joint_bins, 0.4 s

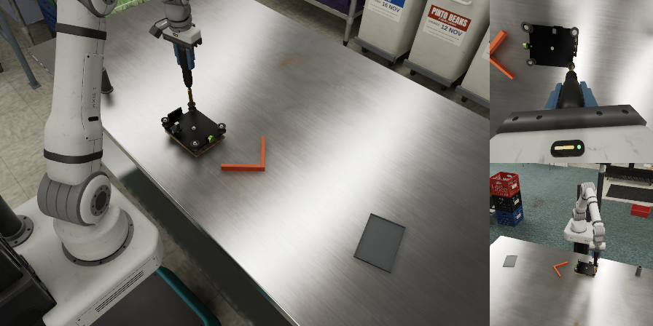R joints -27 29 93 0 58 18, 559 252 217, 1 0 -100, -15 99 0, 34. Torso joints 460. Base. Camera -43 -594 923, 47 46 -75, 70 -72 -1

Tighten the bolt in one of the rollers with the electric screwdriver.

128 128 130 128 126 128 1 128 128 128 128
